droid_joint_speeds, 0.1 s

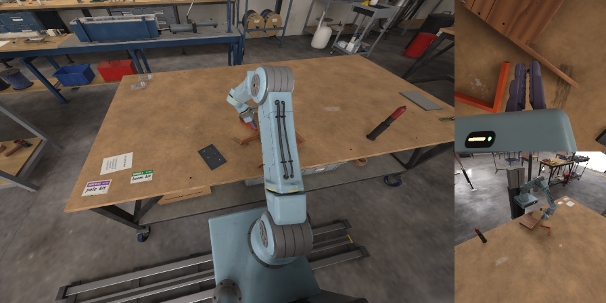R joints 6 49 10 86 -64 84 -63, 594 -100 92, -27 -50 -82, -89 46 1, 6. Torso joints 455. Base. Camera 13 170 675, 60 -12 -79, -20 -98 0

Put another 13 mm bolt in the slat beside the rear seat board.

[-0.06, 0.24, -0.43, -0.45, -0.41, 0.44, -0.48, 1.00, -0.001, 0.000, 0.000, 0.00]
